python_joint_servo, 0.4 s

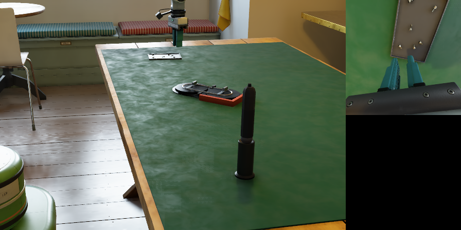R joints -69 81 109 70 92 69 159, 810 407 66, 0 -1 -100, -30 95 -1, 19. Torso joints 438. Base. Camera 336 -1912 578, 18 92 -34, 98 -19 0
arm.servo_j([-1.196, 1.408, 1.894, 1.226, 1.613, 1.212, 2.770])
arm.gripper.move(0.019)
torso.move(0.438)
base.move(0.000, 0.000, 0.000)

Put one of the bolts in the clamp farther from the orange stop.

arm.servo_j([-1.169, 1.352, 1.908, 1.077, 1.612, 1.174, 2.925])
